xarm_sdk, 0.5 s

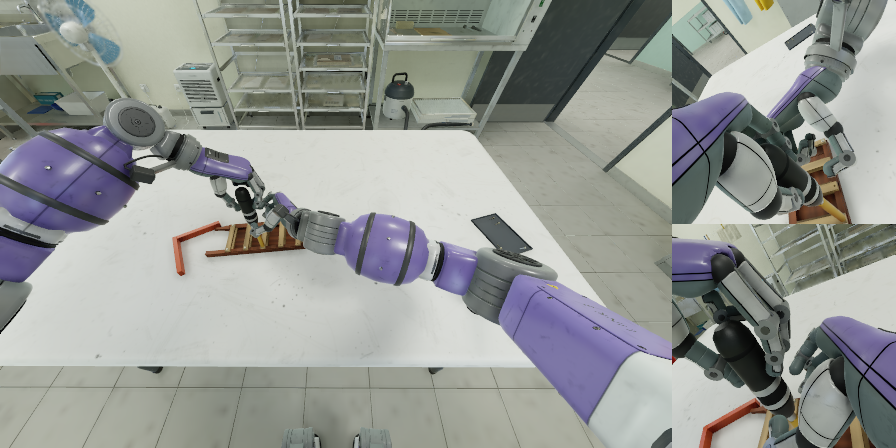R 522 197 904, 1 88 -48, 100 -2 0, 29, tips 16 17 107, 16 78 107, 6 43 74, -10 40 66. L 524 201 949, 0 -5 -100, -33 94 -4, 22, tips 15 -25 124, 24 -63 125, 5 -61 126, -10 -43 56. Base. Head 0 50. Camera 163 0 1308, 64 0 -77, 0 -100 0
right.set_servo_cartesian([521.9, 197.1, 903.9, -179.8, -61.1, 88.8])
right.set_gripper_position(255)
right.move_thumb(15.9, 16.6, 106.7)
right.move_index(16.0, 77.5, 107.2)
right.move_middle(6.2, 43.3, 74.0)
right.move_ring(-9.8, 40.0, 65.8)
left.set_servo_cartesian([524.5, 201.4, 949.3, -177.5, -0.8, -160.6])
left.set_gripper_position(194)
left.move_thumb(14.7, -25.0, 124.4)
left.move_index(23.6, -62.6, 124.9)
left.move_middle(5.2, -61.3, 125.6)
left.move_ring(-9.8, -43.1, 55.6)
base.move(0.0, 0.0, 0.0)
head.move(0.0, 50.0)

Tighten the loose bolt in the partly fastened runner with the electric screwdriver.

right.set_servo_cartesian([522.6, 206.2, 904.6, -179.9, -61.1, 88.8])
right.set_gripper_position(224)
right.move_thumb(16.4, 21.1, 106.2)
right.move_index(16.4, 74.5, 106.7)
right.move_middle(6.2, 43.5, 73.7)
right.move_ring(-9.8, 40.3, 65.6)
left.set_servo_cartesian([524.6, 201.2, 948.5, -177.3, -0.8, -160.6])
left.set_gripper_position(60)
left.move_thumb(16.8, -46.8, 118.5)
left.move_index(22.2, -52.6, 122.0)
left.move_middle(5.9, -51.1, 121.4)
left.move_ring(-9.8, -43.1, 55.7)
